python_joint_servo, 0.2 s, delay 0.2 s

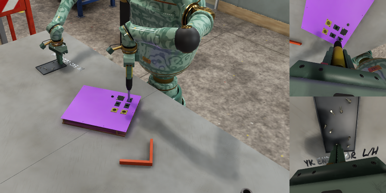R joints 79 75 -103 98 -120 69 1, 405 -453 15, 0 0 -100, 11 -99 0, 2. L joints 112 30 -108 125 120 -89 75, 367 96 195, 0 1 -100, -69 -72 0, 30. Torso joints 302. Base. Camera 1139 922 972, -57 -53 -63, -71 71 4
right.servo_j([1.371, 1.309, -1.797, 1.707, -2.092, 1.208, 0.020])
right.gripper.move(0.002)
left.servo_j([1.957, 0.525, -1.880, 2.184, 2.095, -1.556, 1.309])
left.gripper.move(0.030)
torso.move(0.302)
base.move(0.000, 0.000, 0.000)

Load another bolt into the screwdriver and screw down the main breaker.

right.servo_j([1.361, 1.299, -1.800, 1.693, -2.088, 1.196, 0.021])
right.gripper.move(0.000)
left.servo_j([1.974, 0.516, -1.910, 2.179, 2.087, -1.522, 1.292])
left.gripper.move(0.020)
torso.move(0.306)
